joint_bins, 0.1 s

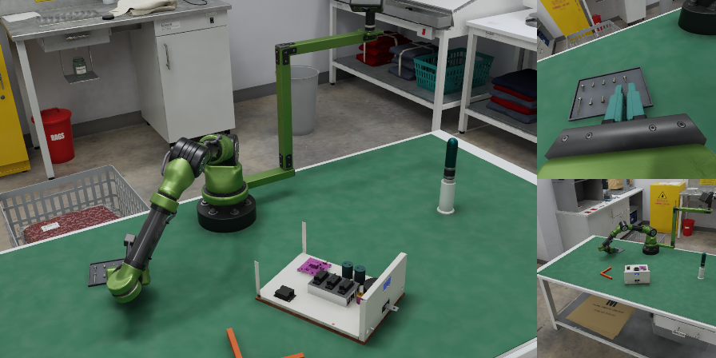R joints 34 64 -24 81 -51 114 -70, 135 -321 23, -86 27 -43, 30 95 0, 9. Camera 1417 -569 905, -79 40 -46, 47 88 -4

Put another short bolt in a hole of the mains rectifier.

128 128 128 128 128 128 128 17
